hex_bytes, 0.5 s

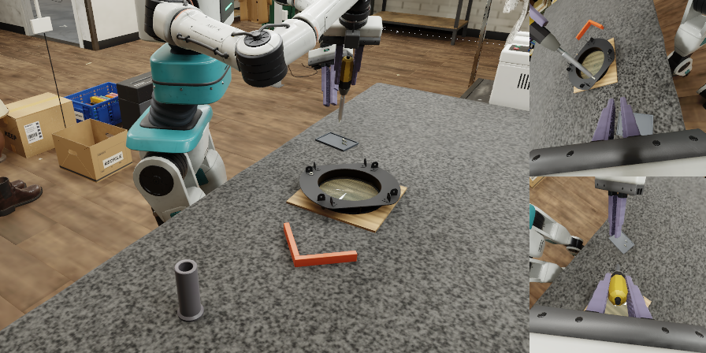R 202 368 1149, 3 93 38, 99 1 -10, 29. L 193 492 1320, -3 78 -62, -81 35 47, 13. Base. Camera 1400, 0 49 87, 100 0 0

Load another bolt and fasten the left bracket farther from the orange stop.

419AD17C97F55BB811D956D67E38E771A666E09BAC800800800
